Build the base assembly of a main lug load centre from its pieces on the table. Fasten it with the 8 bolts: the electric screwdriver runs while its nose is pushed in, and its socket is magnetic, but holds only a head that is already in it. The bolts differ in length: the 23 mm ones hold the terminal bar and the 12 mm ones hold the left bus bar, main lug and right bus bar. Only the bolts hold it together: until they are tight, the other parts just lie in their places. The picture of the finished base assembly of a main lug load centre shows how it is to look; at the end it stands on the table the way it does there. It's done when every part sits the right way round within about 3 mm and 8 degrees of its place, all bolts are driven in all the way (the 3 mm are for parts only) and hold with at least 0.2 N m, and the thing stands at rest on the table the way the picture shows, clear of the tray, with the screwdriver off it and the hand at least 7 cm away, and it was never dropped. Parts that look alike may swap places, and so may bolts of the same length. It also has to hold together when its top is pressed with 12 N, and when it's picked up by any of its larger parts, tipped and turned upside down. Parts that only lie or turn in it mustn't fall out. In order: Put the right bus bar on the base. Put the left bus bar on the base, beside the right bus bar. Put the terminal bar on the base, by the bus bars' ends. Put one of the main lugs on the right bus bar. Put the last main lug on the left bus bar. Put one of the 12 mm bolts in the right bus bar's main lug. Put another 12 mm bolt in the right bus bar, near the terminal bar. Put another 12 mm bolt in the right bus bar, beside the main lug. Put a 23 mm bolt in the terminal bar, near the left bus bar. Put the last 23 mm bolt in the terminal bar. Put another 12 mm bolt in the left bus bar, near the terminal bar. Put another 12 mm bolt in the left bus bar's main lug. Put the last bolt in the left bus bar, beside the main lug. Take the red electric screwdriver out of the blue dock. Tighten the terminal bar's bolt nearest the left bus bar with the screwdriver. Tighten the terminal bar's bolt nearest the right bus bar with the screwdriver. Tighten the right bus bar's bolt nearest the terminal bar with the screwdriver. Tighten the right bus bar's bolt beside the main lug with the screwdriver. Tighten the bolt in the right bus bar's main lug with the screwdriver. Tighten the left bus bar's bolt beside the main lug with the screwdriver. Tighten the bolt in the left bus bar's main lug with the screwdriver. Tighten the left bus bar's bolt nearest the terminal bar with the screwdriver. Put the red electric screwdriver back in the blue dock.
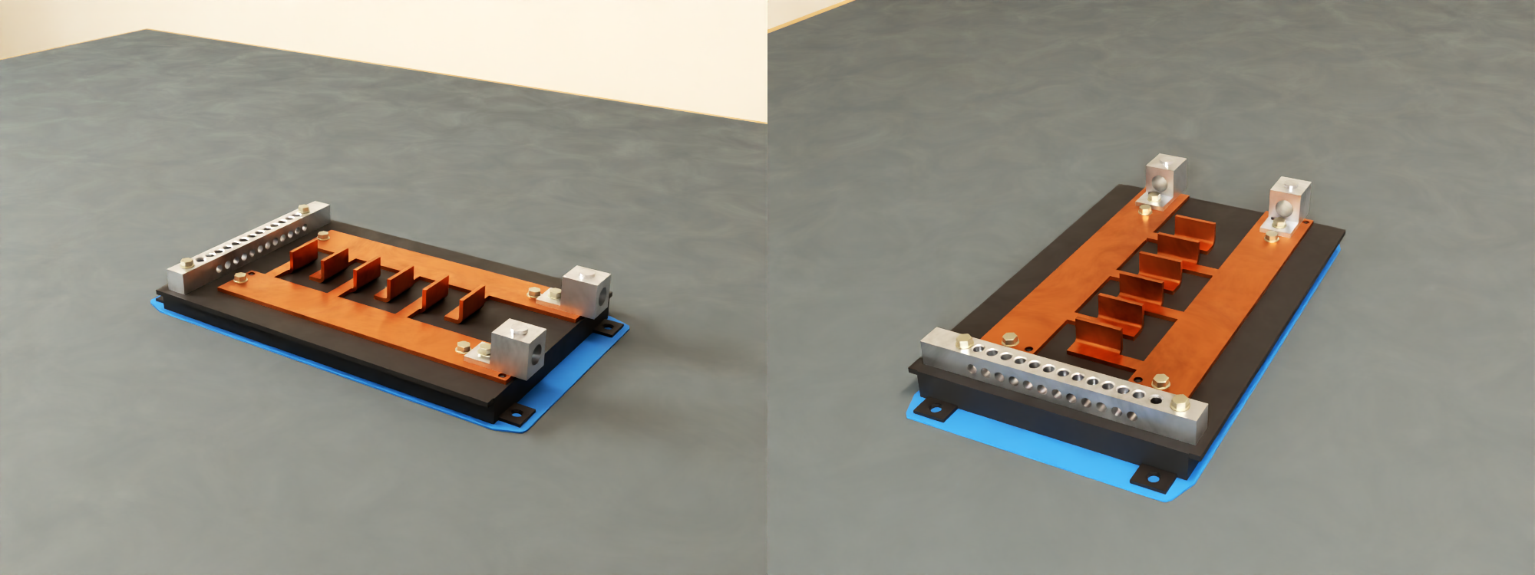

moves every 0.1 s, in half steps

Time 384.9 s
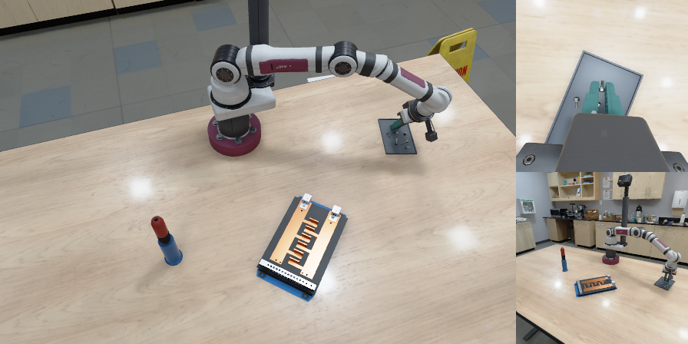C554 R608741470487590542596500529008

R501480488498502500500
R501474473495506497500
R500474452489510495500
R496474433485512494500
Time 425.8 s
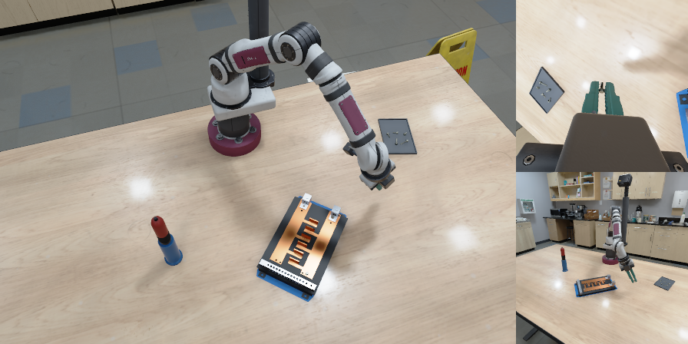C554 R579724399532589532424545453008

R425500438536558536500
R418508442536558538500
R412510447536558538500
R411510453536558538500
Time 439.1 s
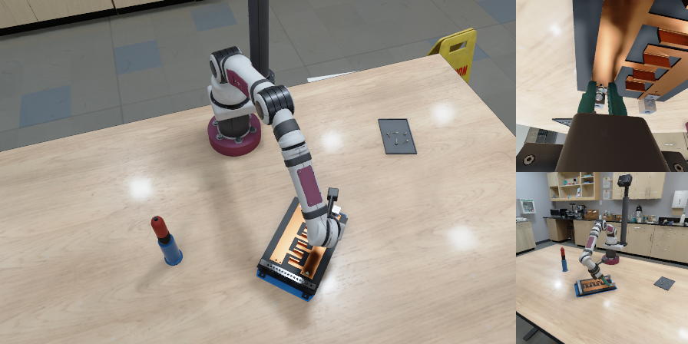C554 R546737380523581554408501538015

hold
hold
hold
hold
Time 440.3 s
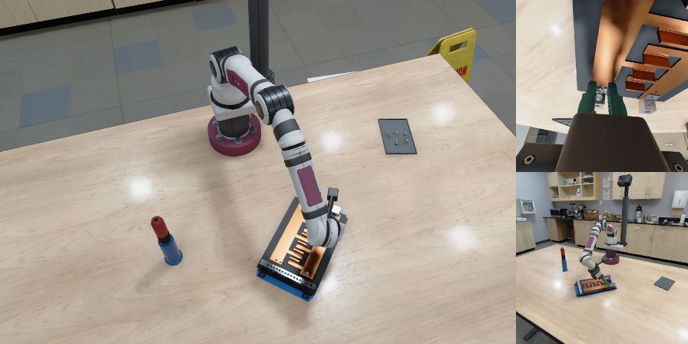C554 R546737380523581554408501538015

hold
hold
hold
hold
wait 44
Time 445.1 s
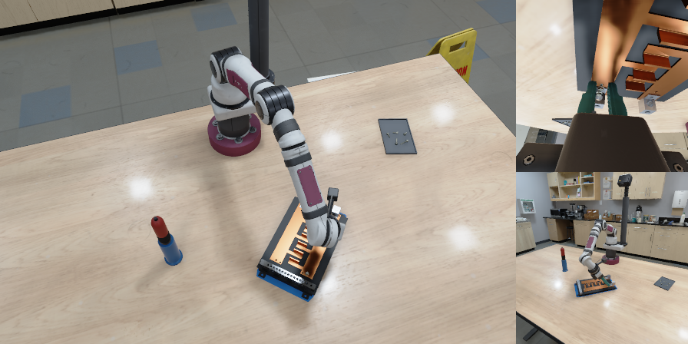C554 R546737380523581554408501538015

R499494498
R499486496500500502500
R509478496499502506500
R522474501498504510500
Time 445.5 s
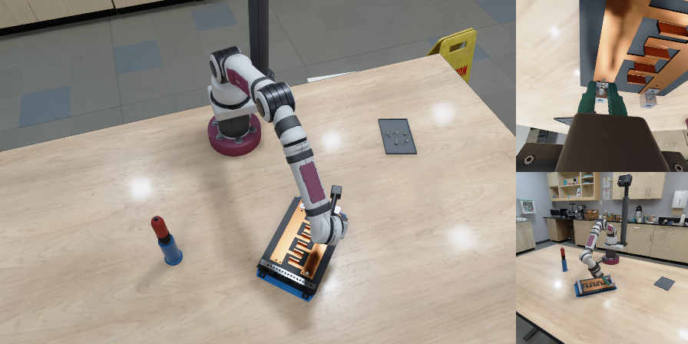C554 R547734379521582553408499539015

R545468511496506516500
R563466522495508521500
R578470534493512527500
R586474544491514529500
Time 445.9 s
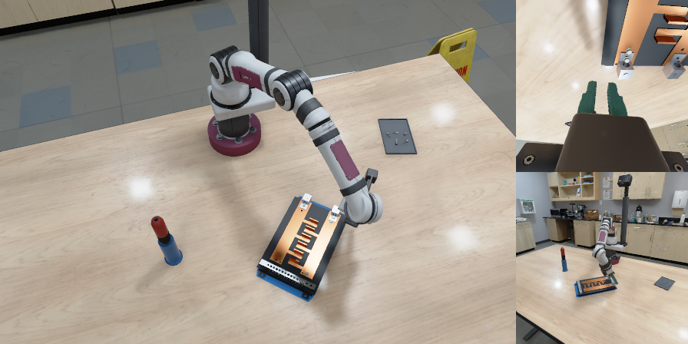C554 R561727385510587548412485546015

R584474552487516526500
R580474557485516525500
R577478565484516523500
R575482572484516521500
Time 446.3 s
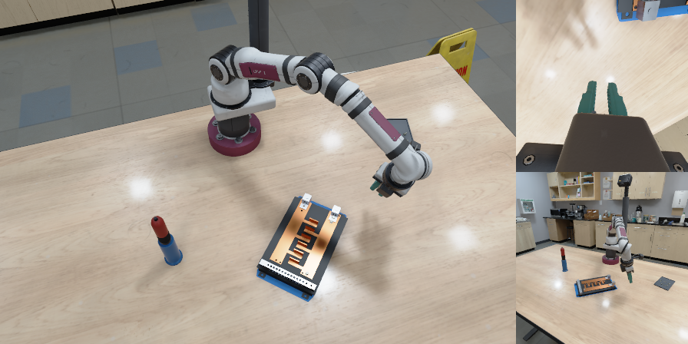C554 R576722396499593538421476556015

R572484576483518518500
R572486576482518516500
R569492577480518514500
R566496581479518511500
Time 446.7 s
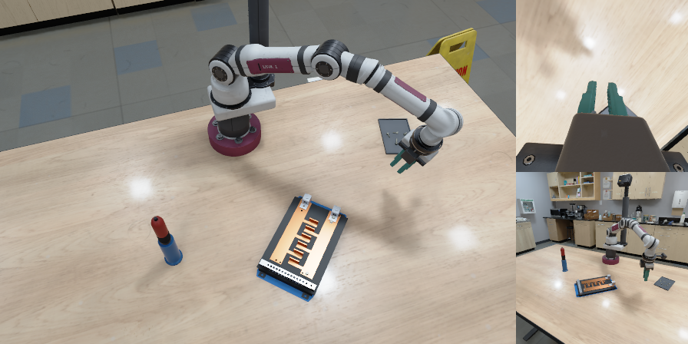C554 R594719415490597523434476571015

R561500585479518509500
R558502589480518507500
R556504590479518503500
R552506589479518501500
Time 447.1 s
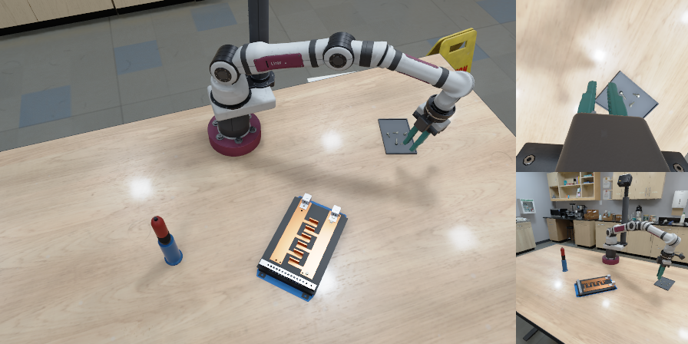C554 R606719434487599508446486583015

R545510590480516499500
R538516586482516499500
R529526573484512498500
R519536556488510497500
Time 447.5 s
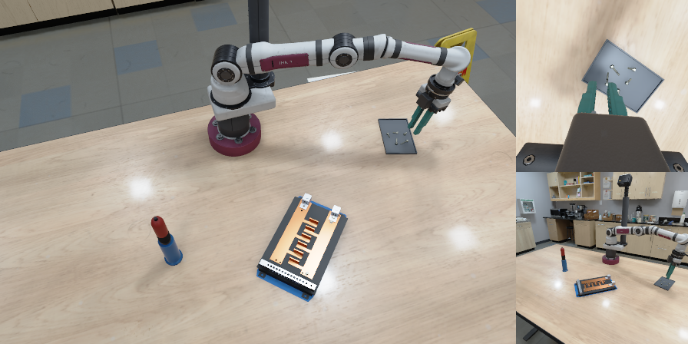C554 R613724451487599496454498589015

R512540534495506497500
R508536517499502498500
R505526505
R504518501
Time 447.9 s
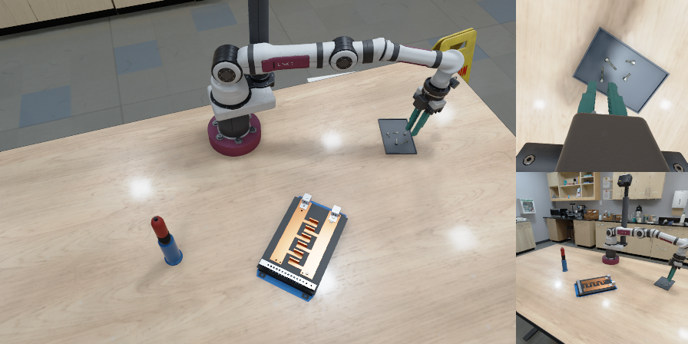C554 R614731455488599494456500590015

R502508499
hold
hold
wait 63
R500504500
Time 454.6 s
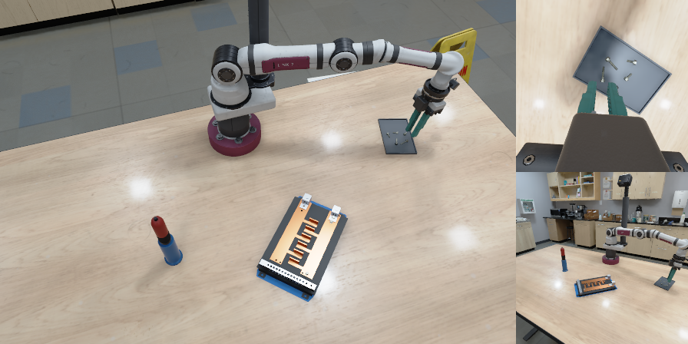C554 R614731455488599495456500590015

R500508500
R498518500
R496526499
R496530501
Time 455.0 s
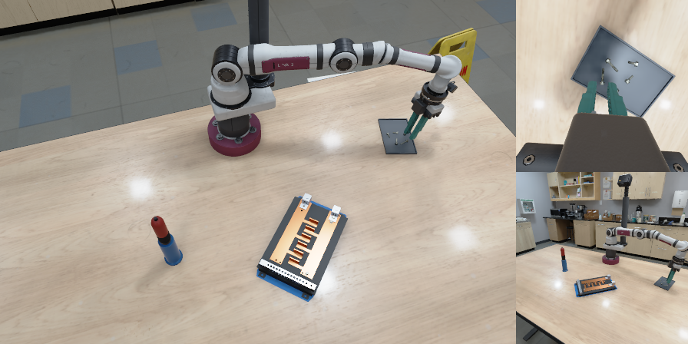C554 R614735455488599495456500590015

R496532501500498500500
R498530501
R500524500
R502516500
